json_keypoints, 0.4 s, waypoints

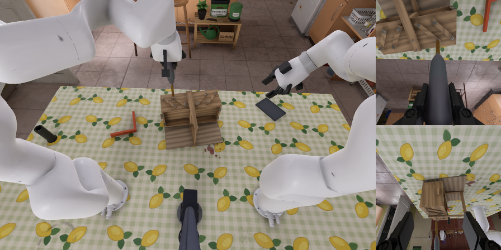R 480 -326 254, 0 57 -82, -100 -1 0, 75. L 485 99 364, 34 1 -94, -3 100 1, 31. Camera -89 3 796, 55 2 -83, 4 -100 0
{"right": {"points": [480.9, -395.0, 352.1, 527.8, -326.0, 253.7, 433.0, -326.6, 253.7]}, "left": {"points": [444.0, 97.4, 477.1, 484.6, 124.8, 364.6, 486.0, 73.4, 364.3]}}

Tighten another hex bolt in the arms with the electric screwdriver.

{"right": {"points": [480.8, -395.0, 352.1, 527.7, -326.0, 253.7, 432.9, -326.6, 253.7]}, "left": {"points": [442.6, 98.3, 471.3, 483.5, 110.5, 358.7, 484.1, 89.4, 358.5]}}
